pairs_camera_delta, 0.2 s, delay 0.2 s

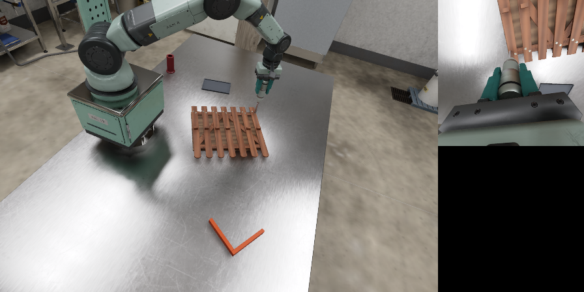R 189 -245 1057, -12 64 76, -99 0 -16, 33. Camera 773, 12 -65 -75

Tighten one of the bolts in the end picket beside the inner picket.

position x=-1 y=+4 z=+4 rotation rx=-0.2 ry=+0.0 rz=-0.1 grip=-10
